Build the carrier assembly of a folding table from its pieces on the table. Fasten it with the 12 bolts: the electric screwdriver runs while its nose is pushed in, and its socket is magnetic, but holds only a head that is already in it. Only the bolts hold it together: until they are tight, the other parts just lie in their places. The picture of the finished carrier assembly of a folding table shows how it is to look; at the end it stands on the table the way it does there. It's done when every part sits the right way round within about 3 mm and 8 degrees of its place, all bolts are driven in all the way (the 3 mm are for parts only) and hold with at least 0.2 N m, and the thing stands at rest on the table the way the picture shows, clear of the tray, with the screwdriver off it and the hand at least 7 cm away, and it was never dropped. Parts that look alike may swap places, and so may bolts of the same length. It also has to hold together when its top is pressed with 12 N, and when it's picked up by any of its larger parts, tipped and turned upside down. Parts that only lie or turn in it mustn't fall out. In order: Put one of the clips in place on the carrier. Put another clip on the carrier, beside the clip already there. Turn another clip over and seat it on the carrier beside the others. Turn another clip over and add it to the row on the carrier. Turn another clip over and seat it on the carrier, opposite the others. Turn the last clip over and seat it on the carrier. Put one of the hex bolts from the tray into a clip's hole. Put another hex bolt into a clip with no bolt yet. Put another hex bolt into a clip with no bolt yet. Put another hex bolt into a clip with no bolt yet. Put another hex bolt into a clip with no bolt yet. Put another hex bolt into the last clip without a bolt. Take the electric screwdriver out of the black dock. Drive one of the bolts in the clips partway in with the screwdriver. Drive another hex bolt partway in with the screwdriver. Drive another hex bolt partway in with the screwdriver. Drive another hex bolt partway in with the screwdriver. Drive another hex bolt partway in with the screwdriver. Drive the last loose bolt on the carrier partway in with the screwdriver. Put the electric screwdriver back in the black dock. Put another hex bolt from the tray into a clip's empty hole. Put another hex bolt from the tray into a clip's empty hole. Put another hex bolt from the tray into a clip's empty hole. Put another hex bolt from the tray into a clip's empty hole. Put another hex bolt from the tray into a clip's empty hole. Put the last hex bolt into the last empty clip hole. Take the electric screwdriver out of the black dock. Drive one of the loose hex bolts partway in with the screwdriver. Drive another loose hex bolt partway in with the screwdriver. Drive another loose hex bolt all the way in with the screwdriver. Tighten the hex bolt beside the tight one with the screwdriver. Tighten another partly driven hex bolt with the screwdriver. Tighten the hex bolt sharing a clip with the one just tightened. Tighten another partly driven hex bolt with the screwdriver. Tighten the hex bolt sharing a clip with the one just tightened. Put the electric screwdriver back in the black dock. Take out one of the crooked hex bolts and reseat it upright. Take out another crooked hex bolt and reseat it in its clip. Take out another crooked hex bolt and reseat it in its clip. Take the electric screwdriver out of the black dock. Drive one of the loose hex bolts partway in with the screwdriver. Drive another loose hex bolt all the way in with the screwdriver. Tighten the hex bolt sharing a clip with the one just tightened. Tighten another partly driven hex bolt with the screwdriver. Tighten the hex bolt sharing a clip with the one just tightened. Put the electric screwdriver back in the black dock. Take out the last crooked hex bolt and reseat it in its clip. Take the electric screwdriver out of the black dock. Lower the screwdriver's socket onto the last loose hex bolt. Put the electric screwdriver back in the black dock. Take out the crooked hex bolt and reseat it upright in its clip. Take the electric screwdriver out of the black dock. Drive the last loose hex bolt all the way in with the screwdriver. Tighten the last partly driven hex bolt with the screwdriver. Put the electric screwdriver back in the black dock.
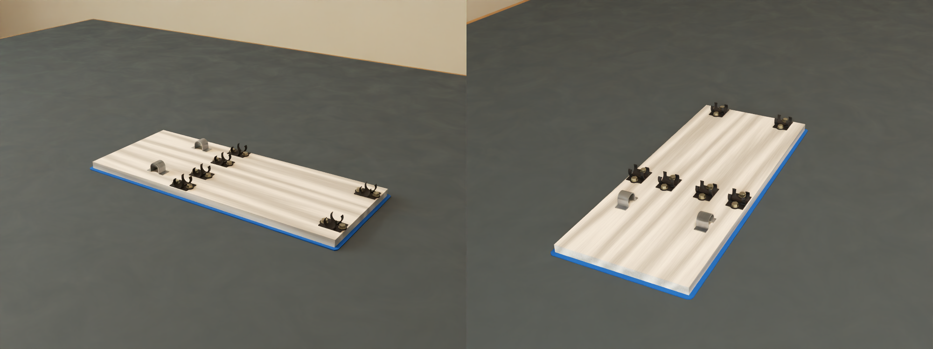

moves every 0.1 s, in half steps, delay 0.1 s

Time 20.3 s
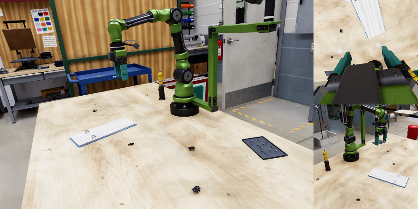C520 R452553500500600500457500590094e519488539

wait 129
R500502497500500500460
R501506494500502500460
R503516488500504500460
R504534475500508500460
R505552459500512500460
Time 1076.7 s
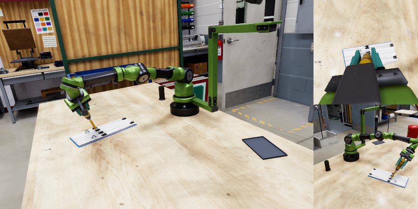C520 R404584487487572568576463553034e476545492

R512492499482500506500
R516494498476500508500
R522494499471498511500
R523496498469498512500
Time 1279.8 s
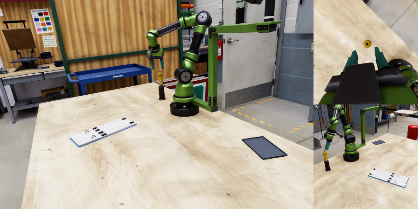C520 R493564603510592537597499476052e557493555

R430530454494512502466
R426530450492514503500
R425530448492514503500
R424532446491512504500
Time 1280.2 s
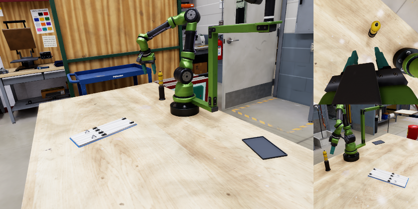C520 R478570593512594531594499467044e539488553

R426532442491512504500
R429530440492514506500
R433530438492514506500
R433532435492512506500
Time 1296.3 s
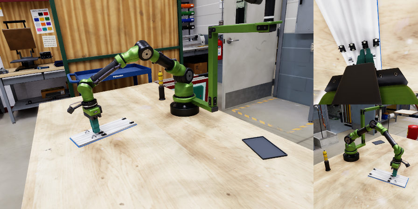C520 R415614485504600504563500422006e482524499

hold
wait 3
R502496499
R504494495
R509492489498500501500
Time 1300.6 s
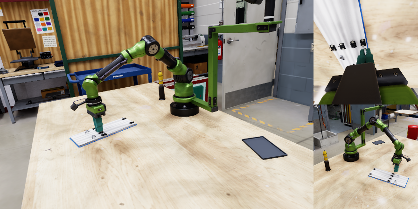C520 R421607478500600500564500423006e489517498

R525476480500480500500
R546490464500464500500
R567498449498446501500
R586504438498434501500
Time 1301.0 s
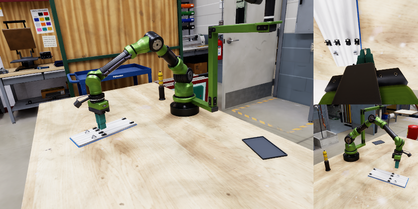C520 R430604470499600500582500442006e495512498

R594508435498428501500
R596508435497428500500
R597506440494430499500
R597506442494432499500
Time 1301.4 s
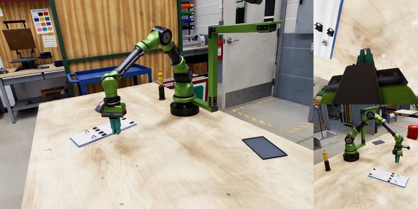C520 R451605457500600497600500491006e504507499

R599506446492432499500
R599506449492434499500
R598504451490438497500
R598504454491442494500
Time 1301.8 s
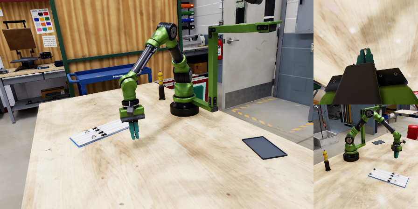C520 R472607446503600492592500539006e510504500

R598504459490446493500
R601506462489448491500
R601506466487450489500
R601504469488454487500
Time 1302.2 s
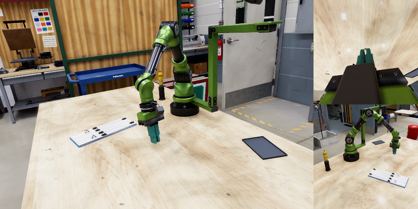C520 R493608437513598487570500572006e512503500

R599502473488458484500
R600504477489460481500
R602504481488464479500
R604504484489468478500
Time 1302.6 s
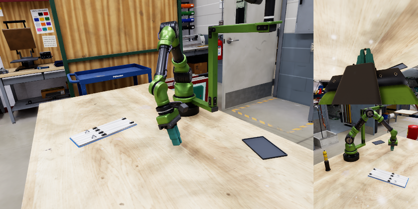C520 R515608432530594485545500589006e511504499

R604504487490472475500
R603502489490474473500
R603502492492478471500
R604502497492482469500
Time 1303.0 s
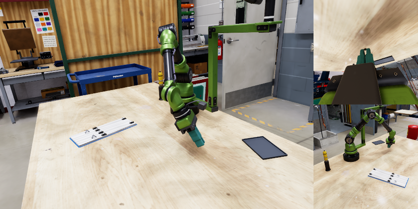C520 R538609430550585486527500596006e509508496

R606502500491484467500
R604504501493486466500e470538475
R603504502493488466500
R604504504493490463500
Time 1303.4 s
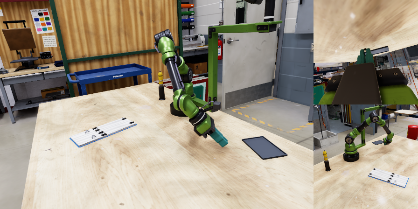C520 R560610430571569488516500599006e504515490

R606504507495492462500
R605504508495494462500
R600504509496496464500
R590504509495496466500
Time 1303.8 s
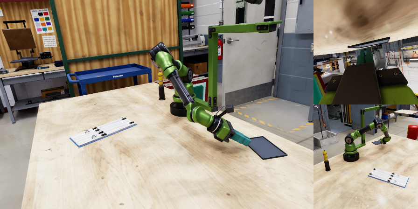C520 R583611432588547490511500599006e498530482

R572506507497498472500
R548510505499498481500
R525512504
R510514503
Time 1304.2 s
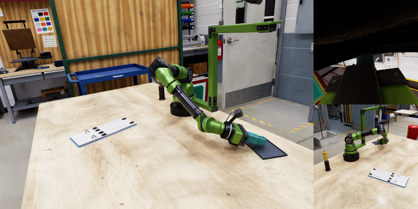C520 R594612433594534491509500600006e497542478

R503512500500500500500
R499510498
hold
R500504500
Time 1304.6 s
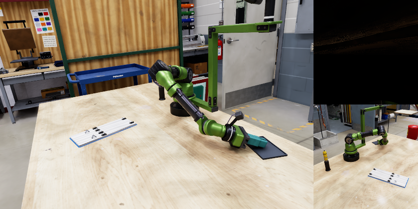C520 R594614433594533491509500600006e497544477

hold
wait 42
R500500500500500500514
R500500500500500500507
hold
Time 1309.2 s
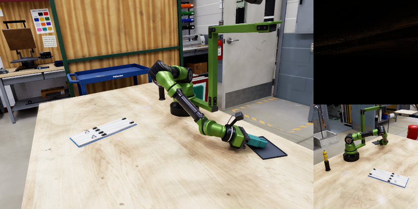C520 R594614433594533491509500600006e497544477

hold
hold
hold
R500496500
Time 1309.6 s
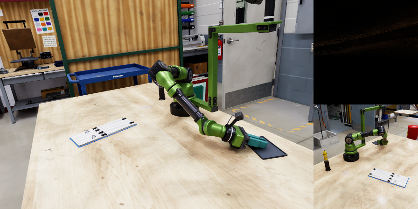C520 R594614433594534491509500600013e497544477

R500492500
R498488501501500504500
R496488501501500512500
R490494503503500528500
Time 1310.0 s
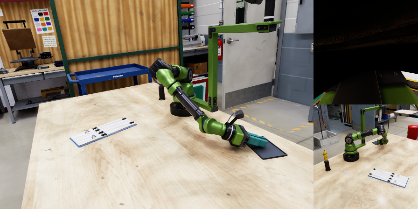C520 R594612433592537491509500600013e498539478

R478500504505500548500
R470500502506500563500
R468500501506500567500
R474498499505500555500e597432536
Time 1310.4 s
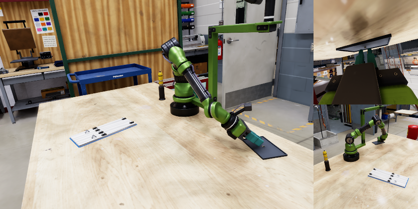C520 R588613434570571494509500600013e519517484

R483498500503500535500
R490502500500500517500
hold
hold
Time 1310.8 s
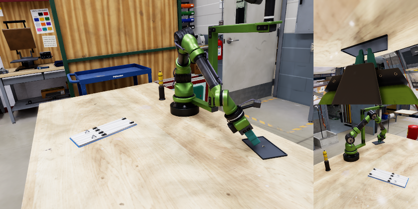C520 R586612433557582494509500600013e527512487

hold
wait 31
R499500498500496500500
R499502496500492500500
R500502493500484500500
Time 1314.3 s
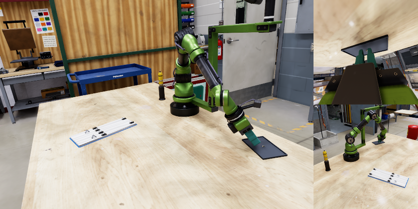C520 R586613433557582496506500600013e527513486

R501504492500480500500
R501504494500482500500
R500502497500490500500
hold
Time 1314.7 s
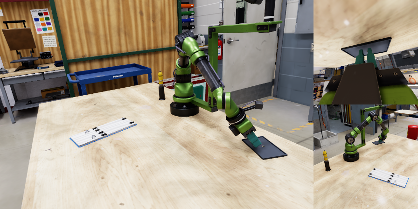C520 R586613432557582503495500600013e527516484

hold
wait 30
R502500499502498499500
R503500500502498496500
R506498501500500490500
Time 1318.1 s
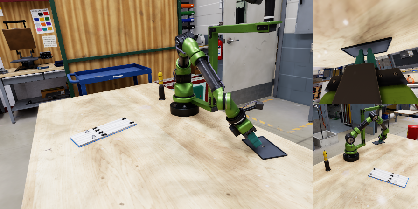C520 R586613432558581504494500600013e526517483

R508498501500500483500
R511500502501500474500
R515498504502498469500
R517498503503498466500
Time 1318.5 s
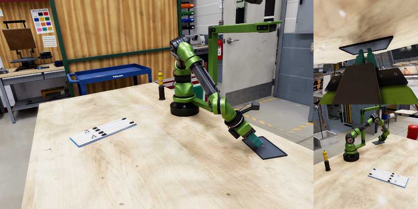C520 R589613432571570505493500600013e519522481

R517498503503498466500
R515498504503498466500
R515496504503500466500
R514498502504500468500
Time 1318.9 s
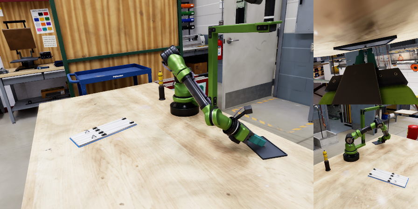C520 R592612433586550507492500600013e508532477

R513500501503498470500
R510500500501498477500
R506500501501500484500
R504502502
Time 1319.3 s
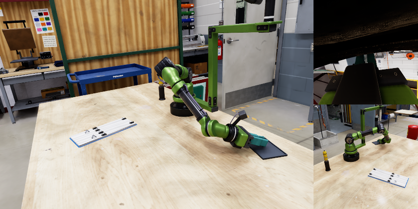C520 R594612433594534508492500600013e503542475

R501508502
R500510500
R500510500
R500506500
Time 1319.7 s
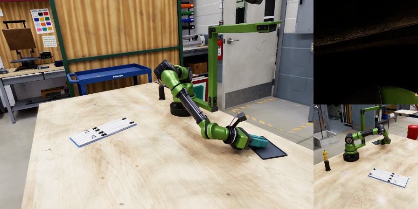C520 R594614433594533508492500600013e503544474

R500504500
hold
hold
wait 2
Re518486497
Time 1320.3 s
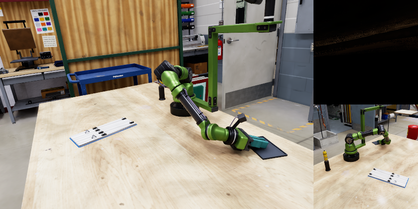C520 R594614433594534508492500600013e503544474

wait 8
R500500500500500500487
hold
hold
hold
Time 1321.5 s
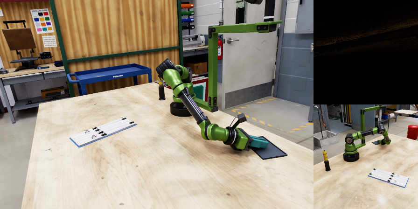C520 R594614433594534508492500600013e505542474

hold
hold
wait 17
R500494500
R500488500
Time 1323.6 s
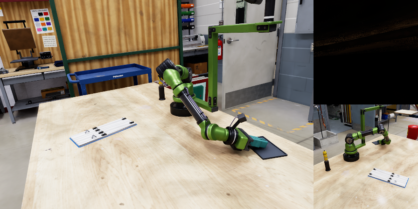C520 R594614433594534508492500600006e505542474

R497476500
R494466499500502500500
R479470498501508504500
R459482495499516508500
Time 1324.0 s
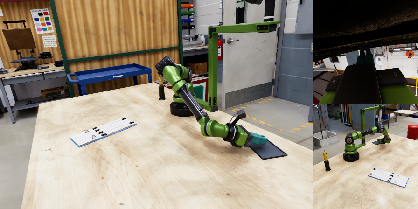C520 R593609433594534507493500600006e504536477

R433492492499526513500
R413496492502534516500
R400500491502538520500
R394500490504540522500
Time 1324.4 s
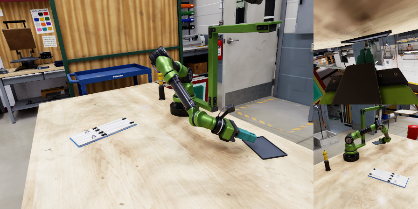C520 R578607431589544487514500599006e496525486

R393498491506542523500
R394498493510542520500
R396500496510542520500
R394500497510542520500
